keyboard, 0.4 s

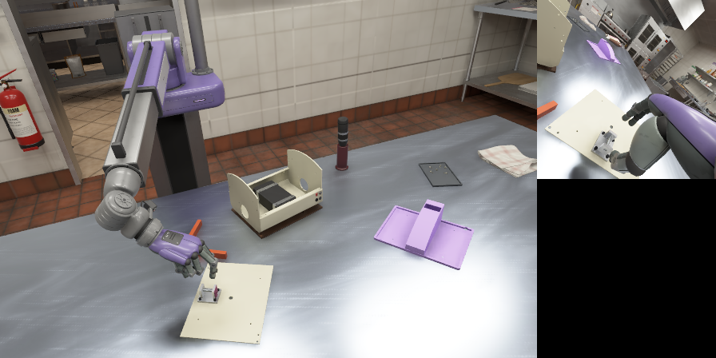R -201 621 599, 17 98 -4, 97 -18 -15, 54, tips 15 13 122, 24 82 123, 6 82 123, -9 31 78, -18 32 70. Base. Camera 711, -3 53 84, 100 6 0

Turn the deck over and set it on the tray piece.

> d3 f2 w1
